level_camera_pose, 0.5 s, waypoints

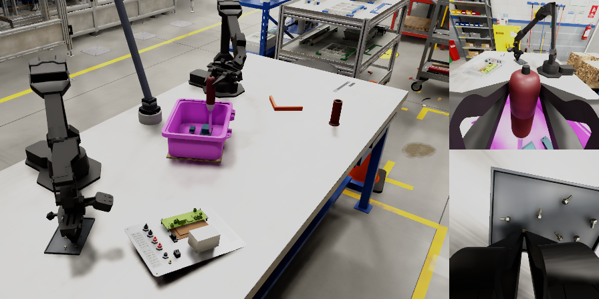R -387 837 883, 0 100 -1, -19 0 98, 2. L -33 614 1490, -57 24 -78, -81 0 59, 35. Camera 852, 2 52 86, 100 -3 0
R403709471500600499481500598002 L492654622443524422419500559035

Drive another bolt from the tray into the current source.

R403709471500600500481500598000 L492655622443524422419500559025
